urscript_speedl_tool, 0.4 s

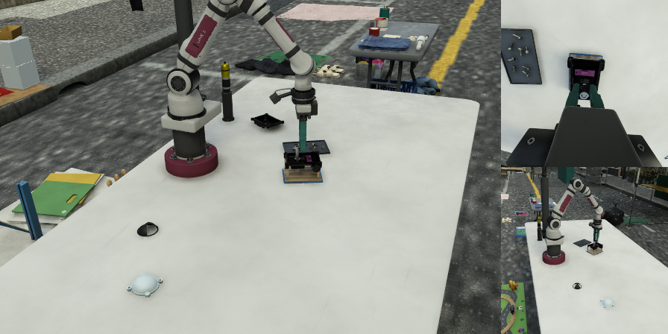R 130 670 1377, 0 100 0, -1 0 -100, 19. Camera 1535, -2 47 88, 100 4 0

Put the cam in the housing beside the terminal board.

speedl(in_tool([0.001, 0.000, 0.023, 0.00, 0.00, 0.00]), a=5)
rq_move(255)
